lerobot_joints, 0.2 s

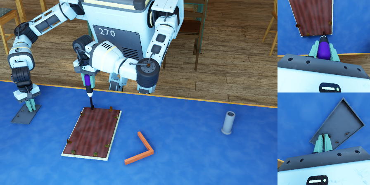R joints 69 51 -71 93 64 -78 152, 469 -314 15, 0 0 -100, 94 -35 0, 7. L joints 86 9 -78 110 71 -104 95, 347 -25 171, -2 0 -100, -1 -100 0, 32. Torso joints 463. Base. Camera 1200 628 878, -74 -34 -59, -42 91 0
{"right_j1.pos": 68.9, "right_j2.pos": 50.6, "right_j3.pos": -70.9, "right_j4.pos": 93.5, "right_j5.pos": 64.3, "right_j6.pos": -78.3, "right_j7.pos": 151.5, "right_grip.pos": 7, "left_j1.pos": 85.6, "left_j2.pos": 9.4, "left_j3.pos": -78.2, "left_j4.pos": 109.7, "left_j5.pos": 71.1, "left_j6.pos": -104.0, "left_j7.pos": 95.2, "left_grip.pos": 29, "t1.pos": 462.8, "forward.pos": 0.0, "left.pos": 0.0, "turn_left.pos": 0.0}

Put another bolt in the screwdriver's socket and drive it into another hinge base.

{"right_j1.pos": 68.8, "right_j2.pos": 50.5, "right_j3.pos": -71.0, "right_j4.pos": 93.3, "right_j5.pos": 64.1, "right_j6.pos": -78.1, "right_j7.pos": 151.5, "right_grip.pos": 0, "left_j1.pos": 85.5, "left_j2.pos": 9.4, "left_j3.pos": -78.6, "left_j4.pos": 109.5, "left_j5.pos": 70.5, "left_j6.pos": -103.8, "left_j7.pos": 95.1, "left_grip.pos": 0, "t1.pos": 462.5, "forward.pos": 0.0, "left.pos": 0.0, "turn_left.pos": 0.0}
